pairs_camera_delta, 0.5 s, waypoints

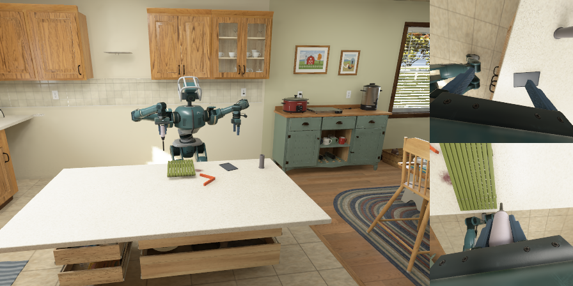R -406 -78 2083, -1 96 28, -95 8 -30, 33. L 183 -94 2281, -1 96 29, 18 28 -94, 110. Base. Camera 1568, 0 -96 -29

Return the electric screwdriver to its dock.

R: position x=+0 y=-1 z=+0 rotation rx=-0.1 ry=+0.0 rz=+0.0 grip=-32 | L: position x=+0 y=+0 z=+0 | base forward=-36 left=+54 turn_left=+10.1
